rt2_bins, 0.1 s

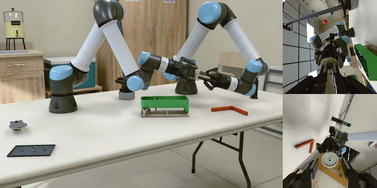R 398 188 196, 42 86 -29, -25 41 88, 58. L 419 236 180, -42 -86 29, 14 -38 -92, 12. Camera 1699 -909 452, -84 50 -21, 51 86 0

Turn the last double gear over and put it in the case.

0 128 128 128 128 128 128 82 128 128 128 128 128 128 255
